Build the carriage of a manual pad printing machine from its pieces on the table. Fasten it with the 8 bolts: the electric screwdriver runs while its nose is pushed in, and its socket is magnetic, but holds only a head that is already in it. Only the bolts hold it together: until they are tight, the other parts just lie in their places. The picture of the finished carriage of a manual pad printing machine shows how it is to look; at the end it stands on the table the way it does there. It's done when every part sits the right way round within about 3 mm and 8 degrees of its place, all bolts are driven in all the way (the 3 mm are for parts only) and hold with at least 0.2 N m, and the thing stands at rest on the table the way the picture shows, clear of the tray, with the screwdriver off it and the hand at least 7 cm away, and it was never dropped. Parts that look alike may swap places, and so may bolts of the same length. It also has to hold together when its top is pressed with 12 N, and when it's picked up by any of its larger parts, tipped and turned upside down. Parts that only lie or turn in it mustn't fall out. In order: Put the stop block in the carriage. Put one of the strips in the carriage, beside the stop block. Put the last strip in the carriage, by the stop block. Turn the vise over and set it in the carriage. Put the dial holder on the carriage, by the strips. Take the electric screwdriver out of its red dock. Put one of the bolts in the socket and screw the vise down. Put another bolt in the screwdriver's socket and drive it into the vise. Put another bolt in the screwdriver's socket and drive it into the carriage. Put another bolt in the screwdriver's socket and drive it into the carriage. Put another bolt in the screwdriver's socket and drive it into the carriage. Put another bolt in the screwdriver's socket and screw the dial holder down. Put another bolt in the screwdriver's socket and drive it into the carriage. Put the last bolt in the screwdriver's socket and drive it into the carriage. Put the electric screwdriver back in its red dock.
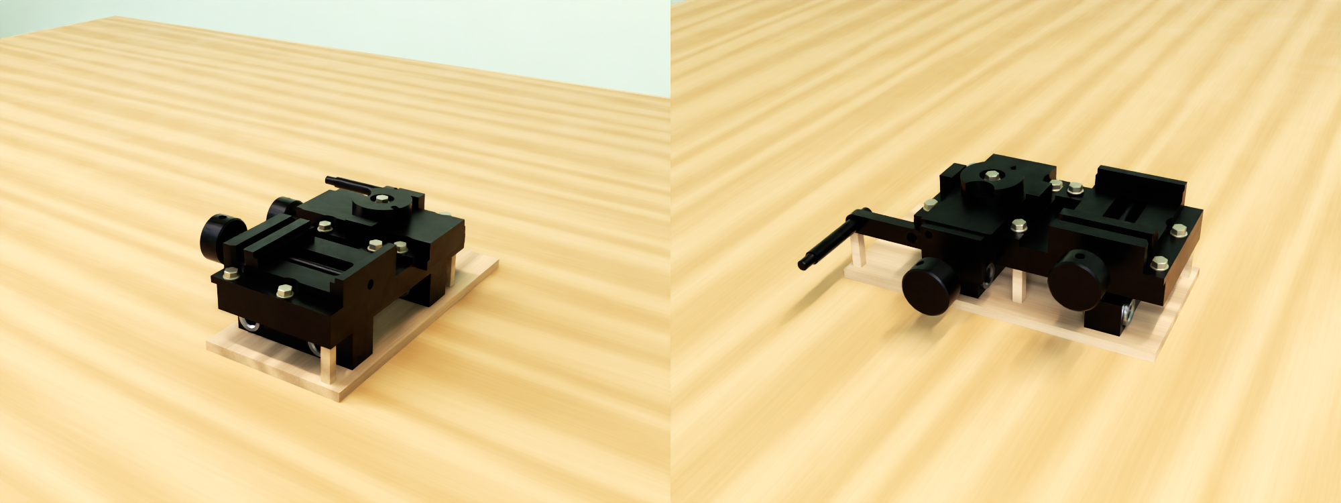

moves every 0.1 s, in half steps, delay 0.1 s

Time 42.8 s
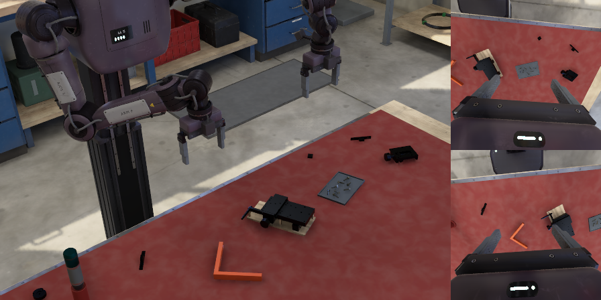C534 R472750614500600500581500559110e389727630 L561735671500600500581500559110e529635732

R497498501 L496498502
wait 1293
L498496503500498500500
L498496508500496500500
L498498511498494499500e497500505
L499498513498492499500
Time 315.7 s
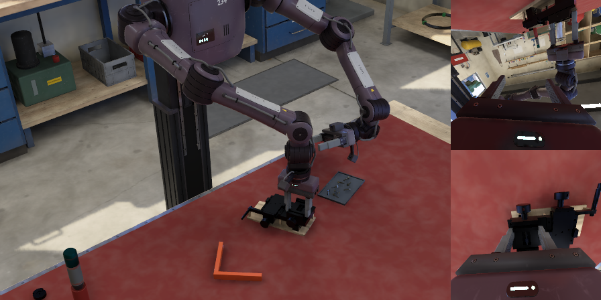C534 R539804612500600499413501549051e475698623 L553777660411496455543464417087e581716733

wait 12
R495504501
R495500501
R496494500
R498488499
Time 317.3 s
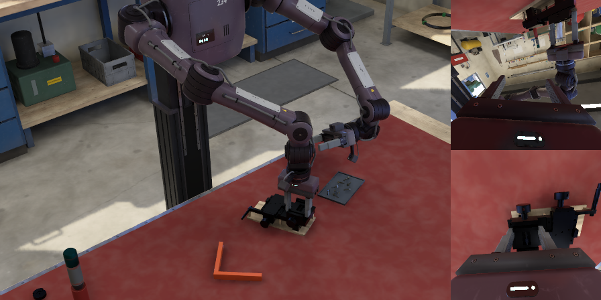C534 R539804612500600499413500549051e474698623 L553777660411496455543464417087e581716733

R501480498
R500474500
R497476501
hold
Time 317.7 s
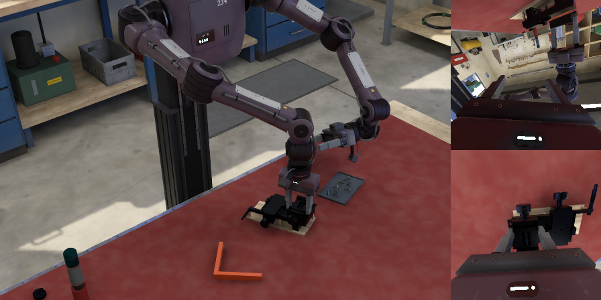C534 R540801611500600499413501549051e474696622 L553777660411496455543464417087e581716734

R497492501
hold
R497496501
hold
hold
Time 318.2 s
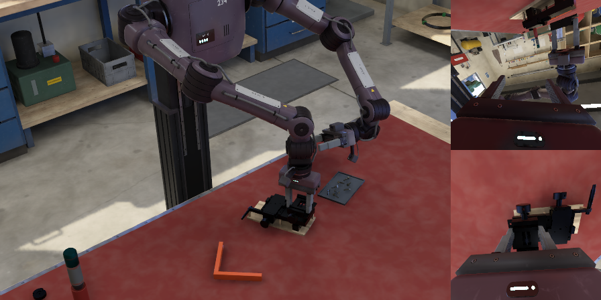C534 R540800611500600499413501549051e474695622 L553777660411496455543464417087e581716734

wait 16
R495500501
R493504500
R495508501
R496508500
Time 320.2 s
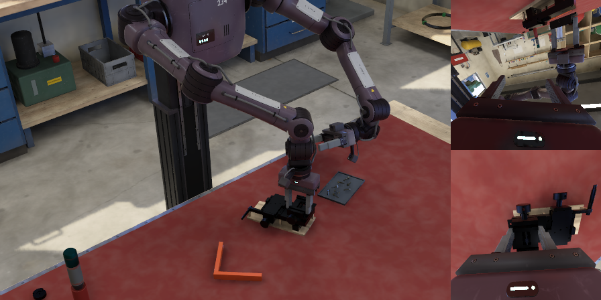C534 R539802611500600499413501549051e474696622 L553777660411496455543464417087e581716734

R497506501
R496504500500502500500
R493500503
R491498504
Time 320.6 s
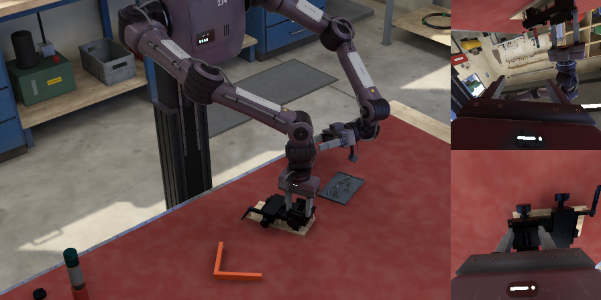C534 R539804611500600500413500549051e475698623 L553777660411496455543464417087e581716734

R491496504
R492496505
R496498502
R497500501
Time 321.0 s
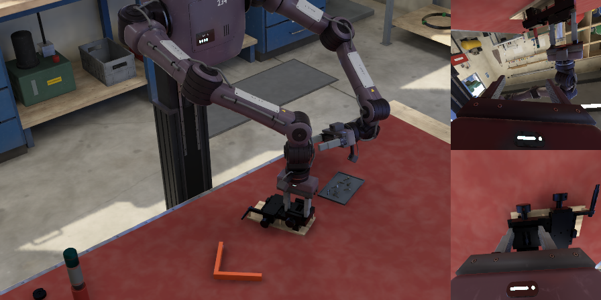C534 R538804612500600499413500549051e474698622 L553777660411496455543464417087e581716734

R496502502
R495502501
hold
hold
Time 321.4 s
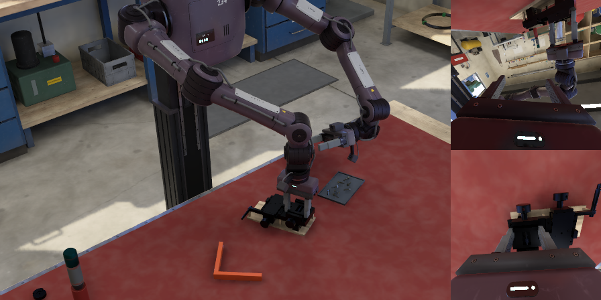C534 R538805612500600500413500549051e474698623 L553777660411496455543464417087e581716734

hold
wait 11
R497502501500500500514
R497502501500500500510
hold
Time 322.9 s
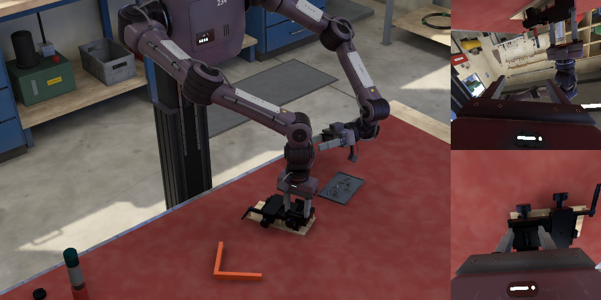C534 R538805612500600500413500549051e474698623 L553777661411496455543464417087e581716733

hold
hold
hold
R496494502
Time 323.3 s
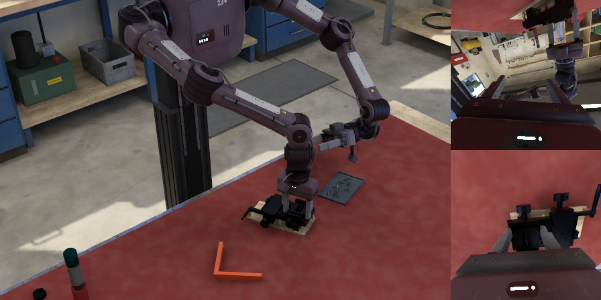C534 R538806612500600500413500549061e474699623 L553777660411496455543464417087e581716733

R496482502
R497466501
R497452501
R496450502e497468486
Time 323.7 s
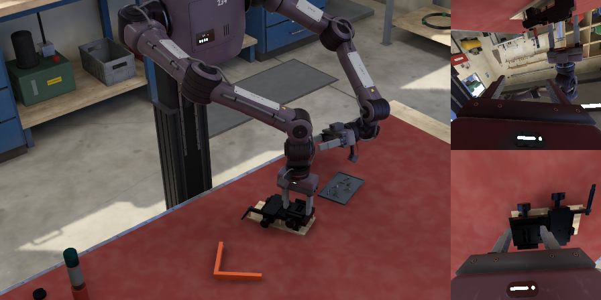C534 R538801612500600500413500549061e473696621 L553777660411496455543464417087e581716733

R496470502
R497490501
hold
R497498501
